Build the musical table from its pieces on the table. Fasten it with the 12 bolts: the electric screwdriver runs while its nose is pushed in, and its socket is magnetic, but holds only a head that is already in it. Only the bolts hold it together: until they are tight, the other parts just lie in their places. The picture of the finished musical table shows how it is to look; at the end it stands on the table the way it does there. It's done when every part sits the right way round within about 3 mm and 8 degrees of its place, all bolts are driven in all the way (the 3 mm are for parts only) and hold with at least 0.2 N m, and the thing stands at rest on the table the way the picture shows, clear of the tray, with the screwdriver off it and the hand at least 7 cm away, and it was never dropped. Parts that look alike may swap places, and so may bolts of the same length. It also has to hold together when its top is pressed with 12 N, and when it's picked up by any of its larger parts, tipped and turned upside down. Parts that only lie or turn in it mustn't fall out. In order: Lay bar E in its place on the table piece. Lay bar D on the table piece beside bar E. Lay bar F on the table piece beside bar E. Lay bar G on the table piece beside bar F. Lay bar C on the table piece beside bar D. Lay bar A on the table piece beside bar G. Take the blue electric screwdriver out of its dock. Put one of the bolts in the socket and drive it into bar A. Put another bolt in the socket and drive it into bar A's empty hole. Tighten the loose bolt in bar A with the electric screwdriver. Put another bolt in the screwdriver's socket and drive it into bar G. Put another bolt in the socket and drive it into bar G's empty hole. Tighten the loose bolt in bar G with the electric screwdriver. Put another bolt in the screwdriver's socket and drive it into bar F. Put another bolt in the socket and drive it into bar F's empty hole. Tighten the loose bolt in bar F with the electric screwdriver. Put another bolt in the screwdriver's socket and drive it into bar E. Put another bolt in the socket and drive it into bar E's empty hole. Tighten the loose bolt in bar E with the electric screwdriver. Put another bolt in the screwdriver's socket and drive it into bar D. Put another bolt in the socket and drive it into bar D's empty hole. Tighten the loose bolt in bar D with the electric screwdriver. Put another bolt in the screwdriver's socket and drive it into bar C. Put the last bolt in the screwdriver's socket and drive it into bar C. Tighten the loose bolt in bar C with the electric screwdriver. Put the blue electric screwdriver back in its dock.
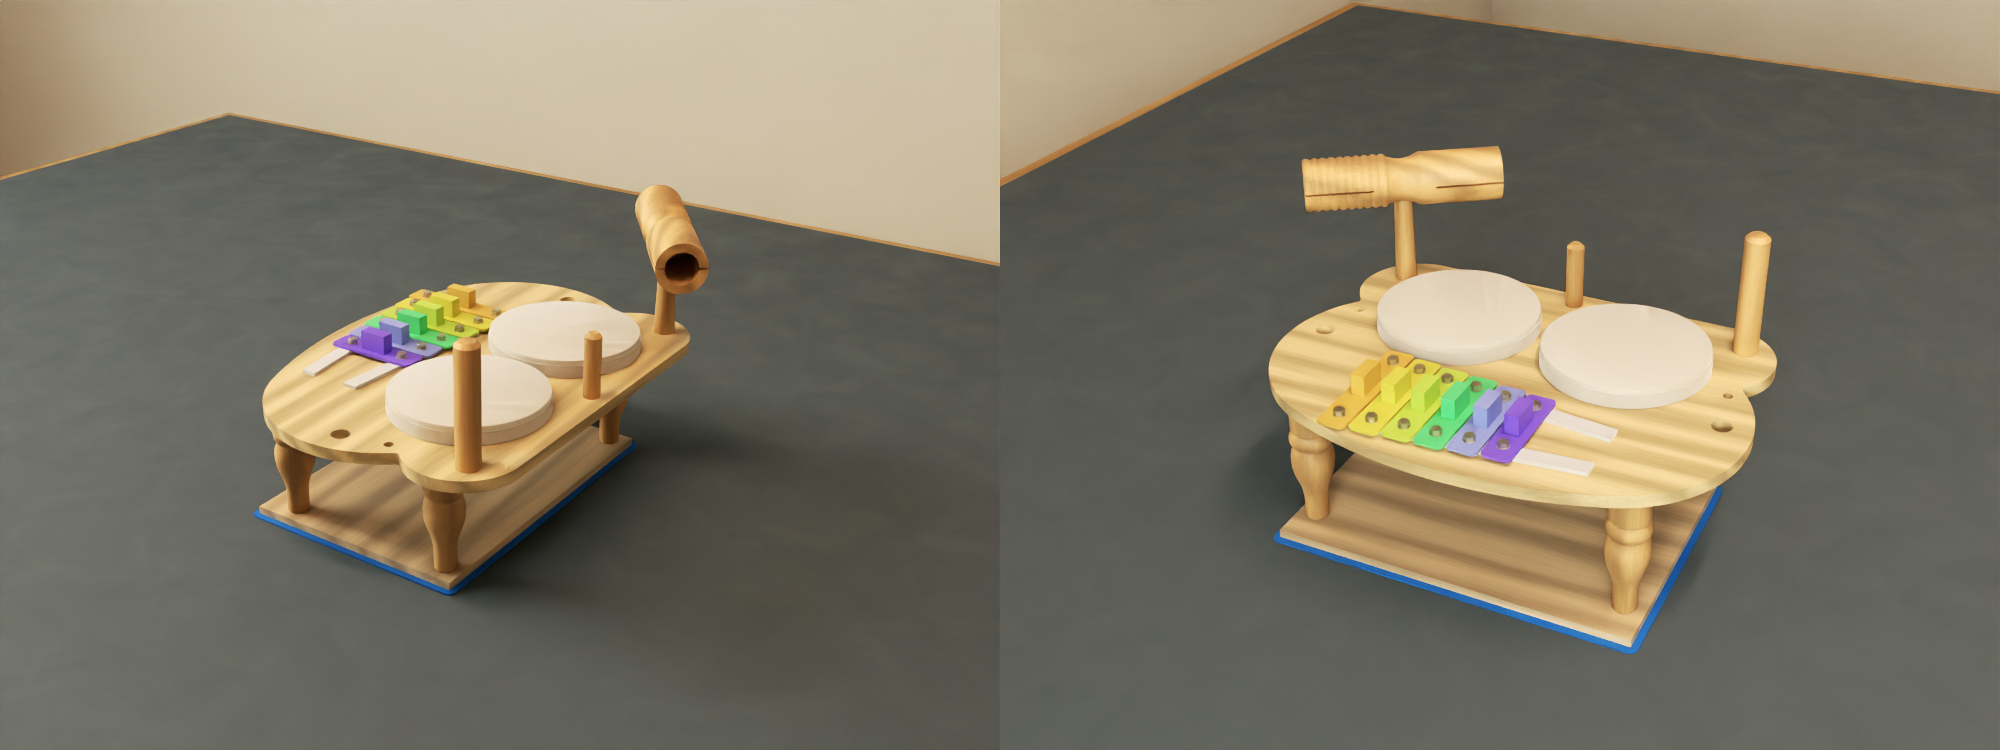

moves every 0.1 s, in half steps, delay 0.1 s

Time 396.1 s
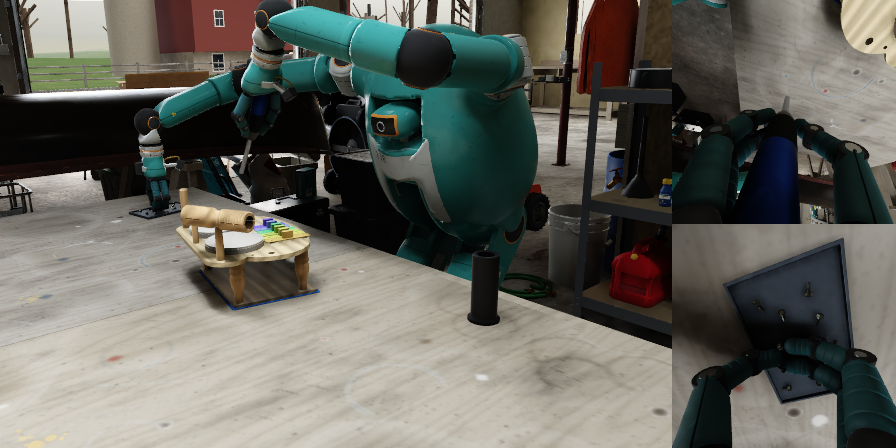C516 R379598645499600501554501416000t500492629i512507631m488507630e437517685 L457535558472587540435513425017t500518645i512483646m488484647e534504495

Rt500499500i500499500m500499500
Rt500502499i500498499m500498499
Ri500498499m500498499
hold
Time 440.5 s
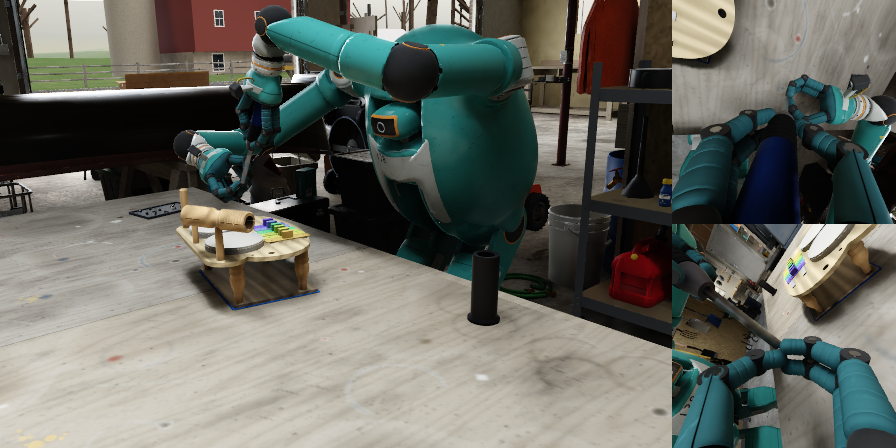C516 R449568570565530430437573474000t500495628i512504630m488504630e448556676 L457541560474591531431460560017t500517645i512483646m488484647e529509499

hold
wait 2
L500498500
L502496500500502502500
L504494497497508505500
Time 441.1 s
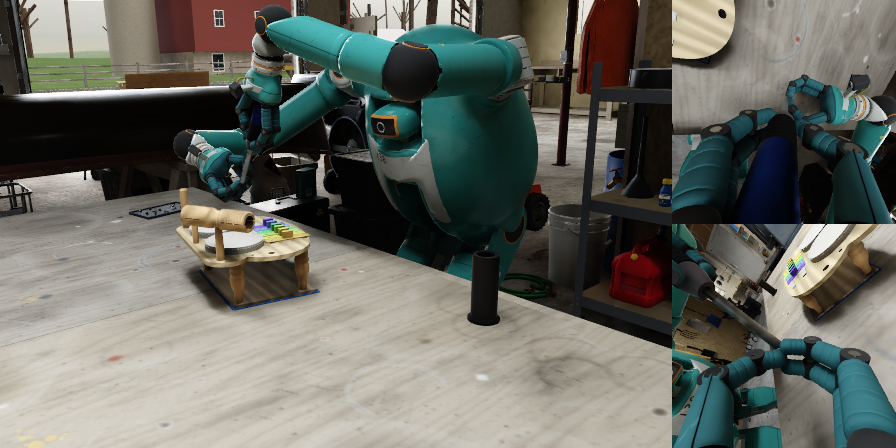C516 R449568570565530430437573473000t500494628i512504630m488504630e448556676 L457540560473591531431459560017t500517645i512483646m488483647e530509499

L503490495493518507500
L505484495487536515500
L507482495482550520500
L507486496483546520500
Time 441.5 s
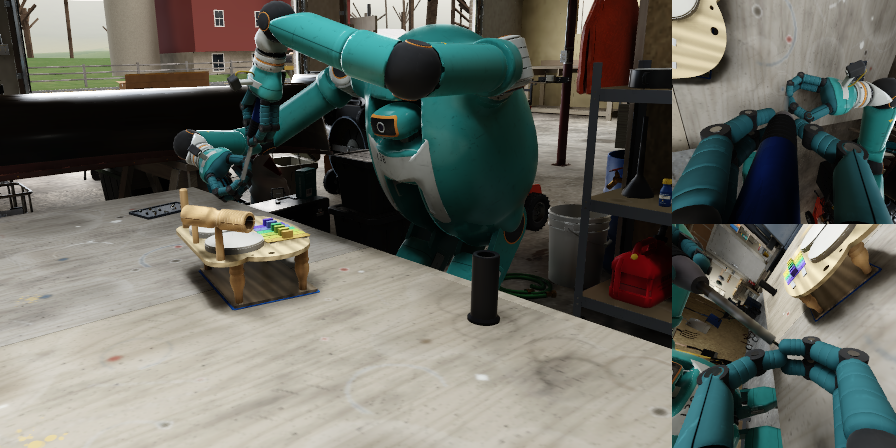C516 R449568570565530430437573474000t500495628i512503629m488504630e448556676 L458538559471591529457460581017t500517645i512483646m488484647e531508498

L504490497488532513500
L502496500495516505500
L500498500498506502500
hold
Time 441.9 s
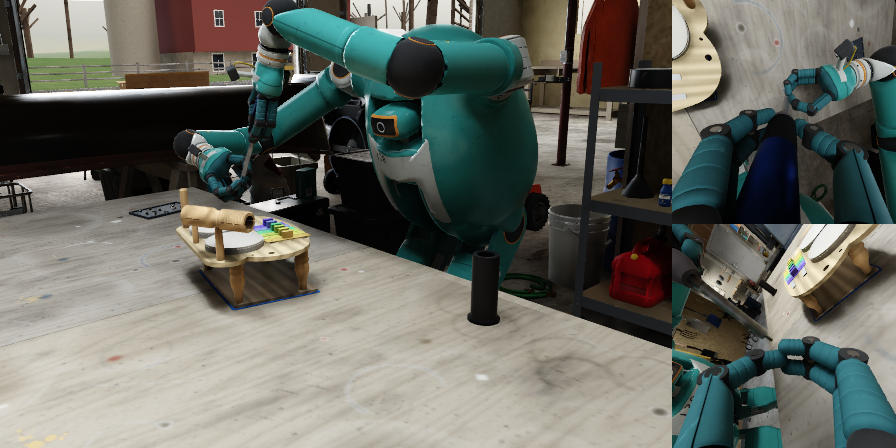C516 R449568570565530430437573474000t500495628i512503629m488504630e448556676 L459537559470591529468462587017t500517645i512483646m488484647e531507497

L502498500
hold
hold
hold
